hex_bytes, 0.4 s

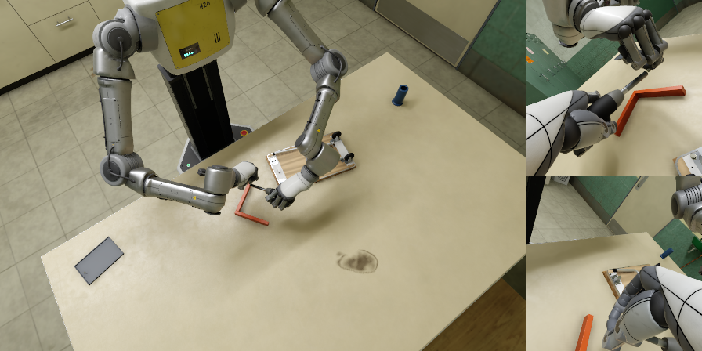R -111 1048 532, 6 100 -4, 59 0 81, 0, tips 19 44 123, 20 55 124, 7 47 74, -11 45 66. L 24 1068 466, -13 98 -14, 85 19 49, 0, tips 25 -81 121, 25 -86 105, 5 -60 92, -13 -49 84. Base. Camera 1894, -4 88 47, 100 5 0

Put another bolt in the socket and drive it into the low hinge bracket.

7B17EB7F87F07CD801FFF800800800800800800800800800800800800800800800800800800FFF800800800800800800800800800800800800800800800
